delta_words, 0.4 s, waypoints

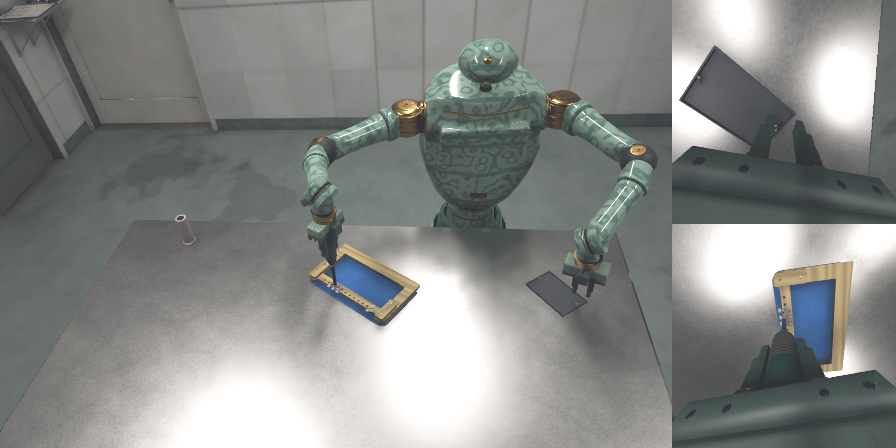R -135 1085 1111, 0 100 0, 59 0 81, 35. L 575 1231 1013, 10 99 5, 84 -6 -54, 27. Base. Camera 1282, -7 66 74, 99 11 0

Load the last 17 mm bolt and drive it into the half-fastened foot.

R up 1 tipaway 0 close 10 L left 6 near 3 tipnear 3 ccw 24 tipleft 1 B500501500
